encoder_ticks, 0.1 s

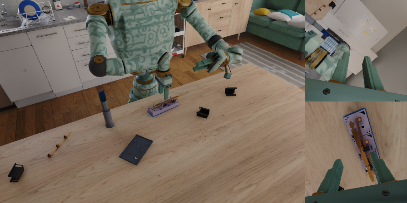R joints 71 22 -91 109 98 -107 35, 373 -48 879, 2 0 -100, -100 5 -2, 52. L joints 40 30 -32 89 146 -75 67, 494 60 1071, -1 -100 1, 51 0 86, 26. Torso joints 356. Base. Camera 1122 -447 1517, -71 31 -63, 44 90 -5
2858,2303,1015,3293,3158,830,2443,52,2507,2389,1682,3063,3704,1200,2813,26,356,0,0,2048

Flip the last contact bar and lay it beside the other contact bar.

2878,2380,1027,3320,3180,840,2490,52,2508,2389,1681,3063,3704,1200,2813,26,356,0,0,2048
